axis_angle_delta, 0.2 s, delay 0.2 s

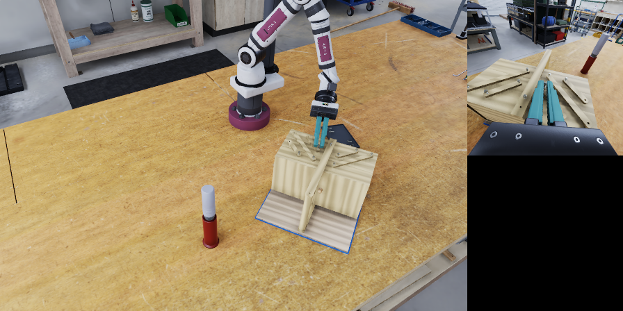R 423 -23 185, 65 -64 -41, -69 -72 1, 6. Camera 1007 -669 880, -64 38 -67, 50 86 1

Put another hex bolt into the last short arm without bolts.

position: 0.0 0.0 -0.2; gripper: 0.0
